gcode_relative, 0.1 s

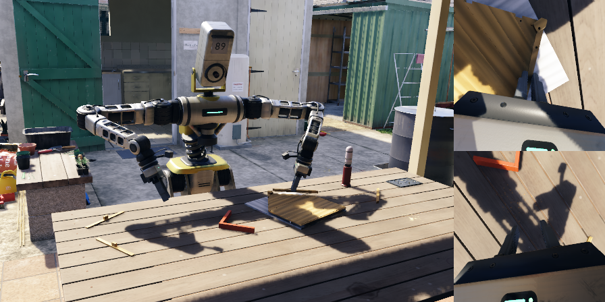R 385 -313 114, 36 34 -87, 89 -41 21, 44. L 335 281 50, -13 -23 -97, -86 50 0, 9. Base. Camera 1764 -756 666, -87 43 -25, 44 90 3

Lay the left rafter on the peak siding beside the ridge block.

T1 G91 G1 X3.5 Y-19.1 Z-4.4 A1.2 B0.3 C-2.8 S43.9
T2 G91 G1 X0.0 Y0.0 Z0.0 A0.0 B0.0 C0.0 S0.3
